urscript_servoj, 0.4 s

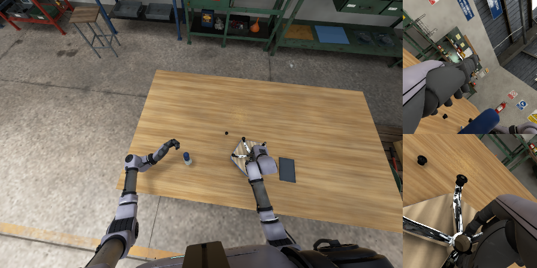R joints -19 7 106 -12 -56 24, 354 -350 63, -8 -8 -99, 95 -30 -5, 11, tips 15 27 124, 22 63 126, 5 45 63, -12 43 56, -28 40 51. L joints 3 13 73 117 -81 -22, 394 99 182, -35 -93 8, -92 33 -20, 0, tips 65 -96 79, 24 -81 105, 5 -84 111, -14 -78 106, -33 -69 91. Torso joints 563. Base. Camera 215 -7 890, 36 -4 -93, -12 -99 0
servoj([-0.3367, 0.1209, 1.8484, -0.2032, -0.9861, 0.4112]) # right
rq_move(225) # right
set_thumb([0.015, 0.027, 0.124]) # right
set_index([0.022, 0.063, 0.126]) # right
set_middle([0.005, 0.045, 0.063]) # right
set_ring([-0.012, 0.043, 0.056]) # right
set_little([-0.028, 0.040, 0.051]) # right
servoj([0.0565, 0.2271, 1.2668, 2.0344, -1.4058, -0.3893]) # left
rq_move(255) # left
set_thumb([0.065, -0.096, 0.079]) # left
set_index([0.024, -0.081, 0.105]) # left
set_middle([0.005, -0.084, 0.111]) # left
set_ring([-0.014, -0.078, 0.106]) # left
set_little([-0.033, -0.069, 0.091]) # left
set_torso([0.563])
set_base([0.000, 0.000, 0.0000])

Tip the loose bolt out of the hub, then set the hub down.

servoj([-0.3037, 0.1329, 1.8966, -0.2226, -1.1399, 0.2101]) # right
rq_move(255) # right
set_thumb([0.023, 0.061, 0.110]) # right
set_index([0.019, 0.029, 0.108]) # right
set_middle([0.005, 0.045, 0.062]) # right
set_ring([-0.012, 0.042, 0.056]) # right
set_thumb([0.064, -0.095, 0.079]) # left
set_ring([-0.014, -0.078, 0.105]) # left
set_base([0.000, 0.000, -0.0003])
